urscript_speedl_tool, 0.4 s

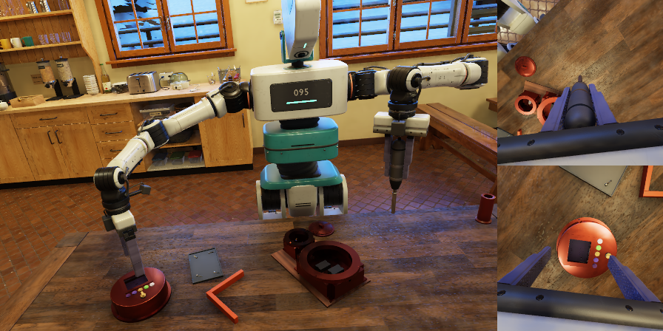R -393 598 765, 2 100 -5, 54 -5 -84, 114. L 375 429 846, 0 100 0, 85 0 -53, 36. Base. Camera 718, -4 40 92, 100 10 0

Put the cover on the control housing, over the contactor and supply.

speedl(in_tool([-0.002, -0.004, 0.021, -0.01, 0.01, 0.00]), a=5) # right
rq_move(28) # right
speedl(in_tool([0.000, 0.000, 0.000, 0.00, 0.00, 0.00]), a=5) # left
rq_move(255) # left
set_base([0.000, 0.000, 0.000])
